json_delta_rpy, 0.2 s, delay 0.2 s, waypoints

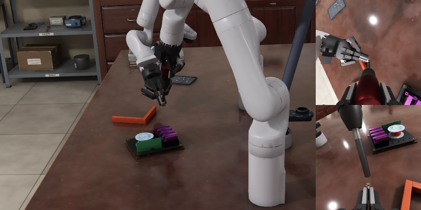R 393 -249 827, -33 75 -57, 94 26 -21, 2. L 352 -135 985, 18 -47 -86, -66 59 -46, 38. Camera 175 1571 1524, 12 -92 -36, -99 -10 -7

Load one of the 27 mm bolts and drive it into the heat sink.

{"right": {"position": {"x": 0.0, "y": 3.2, "z": 0.0}, "rotation": {"roll": 0.3, "pitch": -0.1, "yaw": -0.2}, "grip": 0.00}, "left": {"position": {"x": -0.2, "y": -0.1, "z": 0.5}, "rotation": {"roll": -0.1, "pitch": -0.1, "yaw": 0.0}, "grip": 0.32}}
